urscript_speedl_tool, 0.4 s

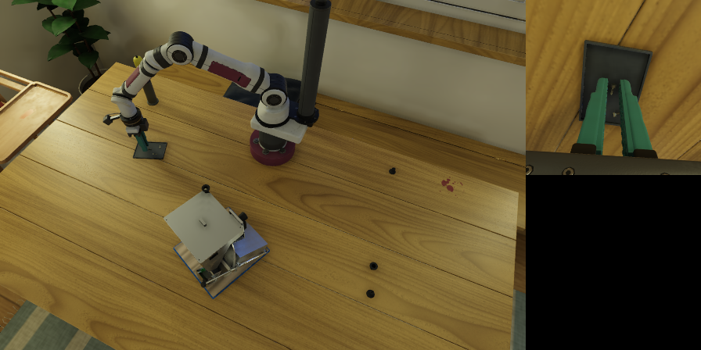R -444 1026 820, 1 100 -1, -2 1 100, 13. Camera 1054, 0 83 56, 100 1 0

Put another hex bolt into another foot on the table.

speedl(in_tool([0.000, 0.003, 0.005, 0.00, 0.00, 0.08]), a=5)
rq_move(214)
